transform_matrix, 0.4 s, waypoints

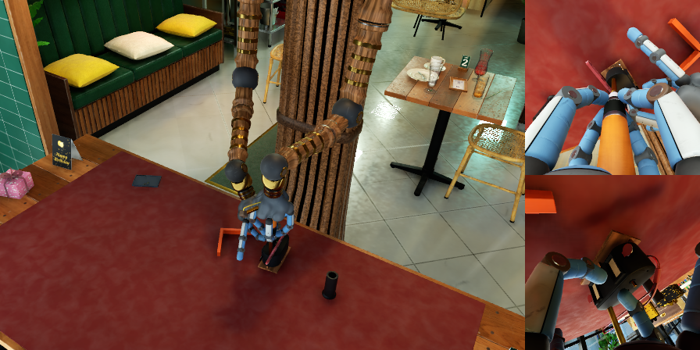R 501 119 62, 10 59 -80, 13 79 59, 30, tips 0 -24 163, 146 0 157, 0 25 163, -146 0 158. L 576 169 184, -8 -1 -100, 32 -95 -2, 24, tips 0 25 178, 20 -1 177, -3 -19 177, -23 -3 177. Base. Camera 1623 720 1267, -70 -40 -58, -52 85 4
right matrix: -0.987 0.131 0.098 0.501 0.164 0.794 0.585 0.119 -0.001 0.593 -0.805 0.062; gripper: 0.030; thumb: 0.000 -0.024 0.163; index: 0.146 0.000 0.157; middle: 0.000 0.025 0.163; ring: -0.146 0.000 0.158
left matrix: 0.942 0.324 -0.084 0.576 0.324 -0.946 -0.012 0.169 -0.083 -0.016 -0.996 0.184; gripper: 0.024; thumb: 0.000 0.025 0.178; index: 0.020 -0.001 0.177; middle: -0.003 -0.019 0.177; ring: -0.023 -0.003 0.177
base: 0.000 0.000 0.000

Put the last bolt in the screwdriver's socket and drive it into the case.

right matrix: -0.987 0.133 0.095 0.500 0.164 0.799 0.579 0.119 0.001 0.586 -0.810 0.056; gripper: 0.027; index: 0.147 0.000 0.157; middle: -0.001 0.022 0.164; ring: -0.147 0.000 0.158
left matrix: 0.893 0.314 -0.324 0.602 0.302 -0.949 -0.087 0.177 -0.335 -0.020 -0.942 0.177; gripper: 0.010; thumb: 0.001 -0.001 0.162; index: -0.013 -0.002 0.153; middle: -0.002 0.015 0.153; ring: 0.012 0.002 0.154
